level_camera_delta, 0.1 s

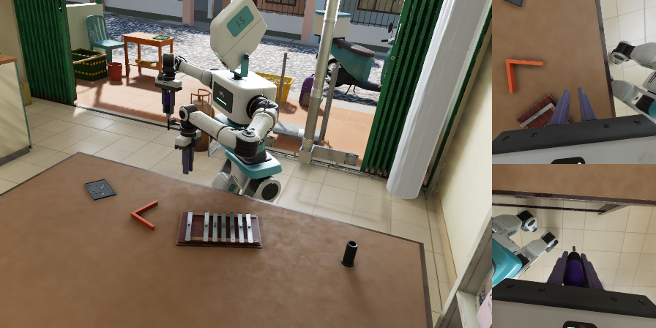R -336 695 1852, -1 100 0, -91 -1 41, 31. L -178 795 1429, 0 100 0, 42 0 91, 21. Base. Camera 1703, 4 46 89, 100 -9 0

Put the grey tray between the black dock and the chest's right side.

R499499497501499499490 L503500499500499500500 B500500434
